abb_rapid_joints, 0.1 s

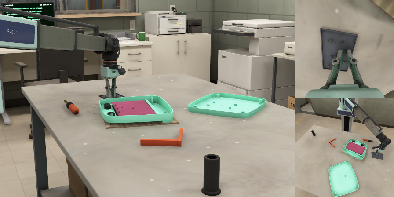R joints -44 80 226 226 -1 -80 -63, 696 619 27, 0 0 -100, -96 -29 0, 11. Torso joints 675. Base. Camera 56 -1239 473, 40 89 -23, 91 -41 -1
MoveAbsJ [-43.9,80.4,226.0,226.0,-0.6,-80.3,-63.2], vmax, fine, tool0;
g_MoveTo 11.1;
Set_torso [675.0];
Set_base [0.0,0.0,0.0];

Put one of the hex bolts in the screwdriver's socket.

MoveAbsJ [-43.9,80.7,225.5,225.5,-0.6,-80.7,-63.2], vmax, fine, tool0;
